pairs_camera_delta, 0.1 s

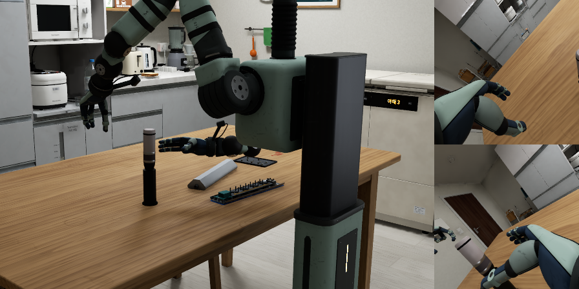R -140 5 1748, -65 16 -75, -76 -16 63, 81, tips 12 -10 103, 18 89 104, 3 89 105, -11 90 102. L -330 -51 1533, 5 96 28, 74 16 -65, 55, tips 13 -6 104, 20 -73 105, 6 -73 105, -9 -34 55. Base. Camera 1326, 1 -97 -23

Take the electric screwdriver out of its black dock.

R: position x=-9 y=+2 z=-8 rotation rx=-0.3 ry=-0.3 rz=-0.8 thumb thumb_x=+0 thumb_y=+0 thumb_z=+0 index index_x=+0 index_y=+0 index_z=+0 middle middle_x=+0 middle_y=+0 middle_z=+0 ring ring_x=+0 ring_y=+0 ring_z=+0 | L: position x=-5 y=-20 z=-1 rotation rx=-2.9 ry=-2.6 rz=+2.4 grip=-1 thumb thumb_x=+0 thumb_y=+0 thumb_z=+0 index index_x=+0 index_y=+0 index_z=+0 middle middle_x=+0 middle_y=+0 middle_z=+0 ring ring_x=+0 ring_y=+0 ring_z=+0 | base forward=+0 left=+0 turn_left=+0.0
